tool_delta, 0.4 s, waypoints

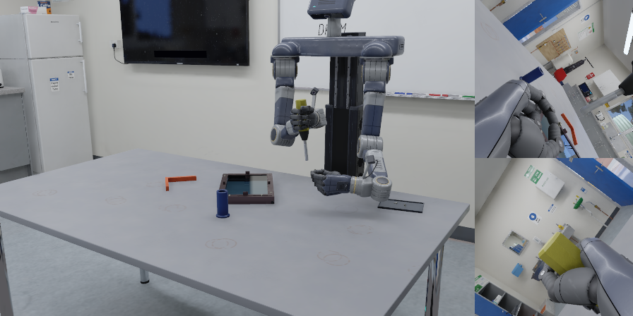R 235 264 1626, 23 -14 -96, -97 -7 -23, 0, tips 36 65 102, 20 35 71, 5 34 71, -9 29 68, -21 28 65. L 259 476 1668, -64 -14 75, 76 -2 65, 0, tips 18 -39 106, 20 -51 108, 7 -45 63, -11 -42 56, -22 -42 51. Base. Camera 602, -1 24 97, 100 2 0

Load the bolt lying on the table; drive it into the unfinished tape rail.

R501500500500499500500t497509494i502510483m500512486r498514484l499512480 L516488526499513503500t501496498i500504498m500500500r501500500l501501501
